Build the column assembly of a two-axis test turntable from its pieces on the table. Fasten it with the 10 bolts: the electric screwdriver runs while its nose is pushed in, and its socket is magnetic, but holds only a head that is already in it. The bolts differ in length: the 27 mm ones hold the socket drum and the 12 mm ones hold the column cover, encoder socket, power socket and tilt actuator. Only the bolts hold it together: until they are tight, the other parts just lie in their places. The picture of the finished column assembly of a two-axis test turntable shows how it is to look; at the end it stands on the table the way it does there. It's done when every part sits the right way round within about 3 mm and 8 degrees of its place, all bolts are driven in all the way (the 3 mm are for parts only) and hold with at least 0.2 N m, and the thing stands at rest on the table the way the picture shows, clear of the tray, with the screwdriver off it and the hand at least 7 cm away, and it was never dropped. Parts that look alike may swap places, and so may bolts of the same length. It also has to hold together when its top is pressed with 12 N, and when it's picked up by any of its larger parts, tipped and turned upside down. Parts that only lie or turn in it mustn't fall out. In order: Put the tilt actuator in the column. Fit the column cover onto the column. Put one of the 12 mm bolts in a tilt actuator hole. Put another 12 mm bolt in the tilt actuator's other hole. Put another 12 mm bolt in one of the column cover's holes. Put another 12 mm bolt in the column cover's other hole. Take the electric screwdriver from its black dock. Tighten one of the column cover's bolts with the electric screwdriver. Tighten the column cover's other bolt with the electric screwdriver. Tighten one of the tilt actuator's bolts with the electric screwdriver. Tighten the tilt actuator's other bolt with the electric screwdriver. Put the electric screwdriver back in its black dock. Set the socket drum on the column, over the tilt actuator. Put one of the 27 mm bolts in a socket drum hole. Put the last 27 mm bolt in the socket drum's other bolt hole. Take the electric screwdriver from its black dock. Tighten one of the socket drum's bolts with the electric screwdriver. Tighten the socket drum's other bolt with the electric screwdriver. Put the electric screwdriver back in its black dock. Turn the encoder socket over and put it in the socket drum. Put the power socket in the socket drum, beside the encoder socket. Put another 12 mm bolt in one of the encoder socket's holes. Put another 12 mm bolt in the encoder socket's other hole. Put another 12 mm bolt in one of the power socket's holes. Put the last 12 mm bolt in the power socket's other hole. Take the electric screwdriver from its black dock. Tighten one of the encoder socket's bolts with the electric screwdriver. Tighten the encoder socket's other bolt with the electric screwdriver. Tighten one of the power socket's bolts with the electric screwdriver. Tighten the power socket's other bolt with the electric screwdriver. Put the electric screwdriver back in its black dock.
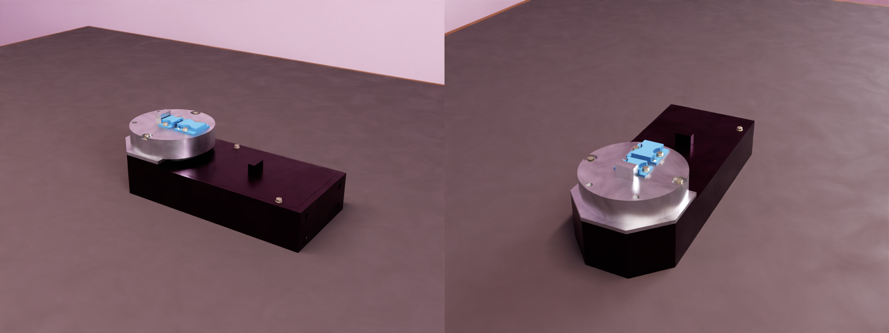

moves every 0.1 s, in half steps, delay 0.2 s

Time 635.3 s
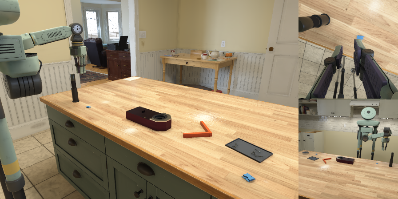C519 R397558563500600500594500465022e328518509

R583506427497514500500
R578508428498512501500
R580510430500512500500
R584510429499512498500
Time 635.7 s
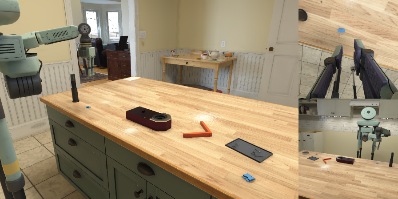C519 R412558549500600500590500457022e332516511

R585510430499512498500
R582512430499512498500
R581516428499514498500
R582518430499514498500e569500527
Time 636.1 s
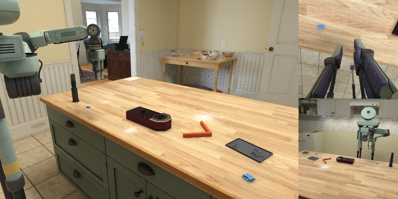C519 R429560535500600500586500450022e342513516

R583518434500512500500
R584518432500512500500
R578516431499512498500
R577516429499512498500
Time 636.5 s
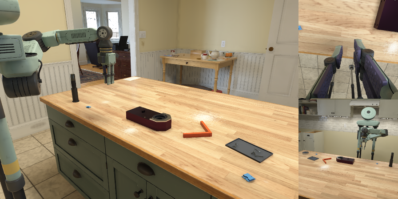C519 R447564520500600500581500442022e357512521

R576518432499512498500e587512513
R578520434500512500500e595536517
R579522432500512500500
R581522431500512497500
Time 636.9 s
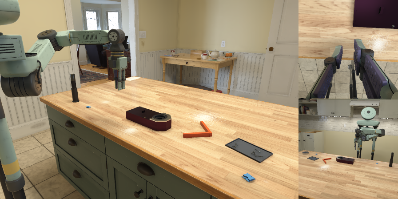C519 R465568504499600500575500434022e380514525

R581522428500514497500
R581524428499514498500e600512485
R583526427500512500500
R581528428502512499500
